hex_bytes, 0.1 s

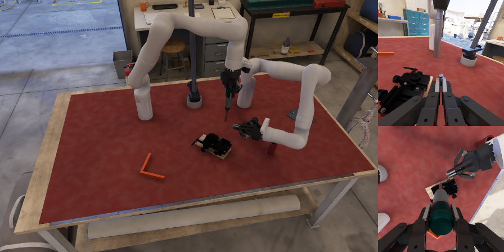R 194 735 952, 1 100 0, 50 -1 -87, 34. L 258 954 931, -85 19 50, 48 -11 87, 3. Camera 1093, 0 71 70, 100 0 0

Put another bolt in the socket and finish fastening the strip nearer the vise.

800800800800800800FF18197E088C810825846FFF
